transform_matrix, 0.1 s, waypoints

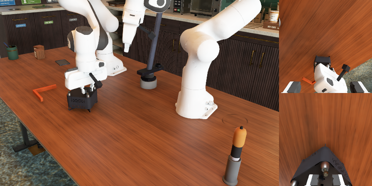R 438 41 880, -1 -8 -100, 100 -1 -1, 20. L 288 158 1085, 12 -13 -98, 73 68 0, 80. Camera 975 980 1368, -61 -66 -43, -74 67 1
right matrix: 0.008 1.000 -0.008 0.438 0.997 -0.009 -0.080 0.041 -0.080 -0.008 -0.997 0.880; gripper: 0.020
left matrix: -0.673 0.730 0.120 0.288 0.719 0.683 -0.127 0.158 -0.175 0.001 -0.985 1.085; gripper: 0.080

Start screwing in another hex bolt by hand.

right matrix: 0.005 1.000 -0.004 0.436 0.996 -0.006 -0.084 0.042 -0.084 -0.004 -0.996 0.872
left matrix: -0.673 0.730 0.120 0.288 0.719 0.683 -0.127 0.158 -0.175 0.001 -0.985 1.084
